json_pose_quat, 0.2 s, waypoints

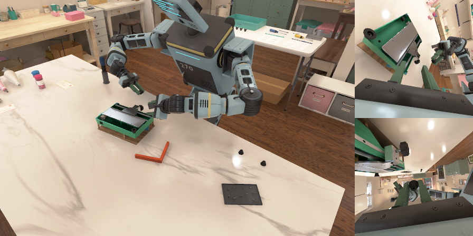R 433 -126 147, 0 91 -42, -99 -6 -12, 24. L 524 49 159, -1 -87 -50, -63 -38 68, 42. Base. Camera 1162 777 827, -60 -52 -60, -65 76 1
{"right": {"position": [0.433, -0.126, 0.147], "rotation": [0.404, -0.636, 0.553, 0.355], "gripper": 0.024}, "left": {"position": [0.524, 0.049, 0.159], "rotation": [0.475, 0.813, -0.294, 0.163], "gripper": 0.042}, "base": [0.000, 0.000, 0.000]}

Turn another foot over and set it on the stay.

{"right": {"position": [0.447, -0.080, 0.160], "rotation": [0.448, -0.584, 0.535, 0.414], "gripper": 0.000}, "left": {"position": [0.507, 0.050, 0.165], "rotation": [0.551, 0.800, -0.200, 0.130]}}
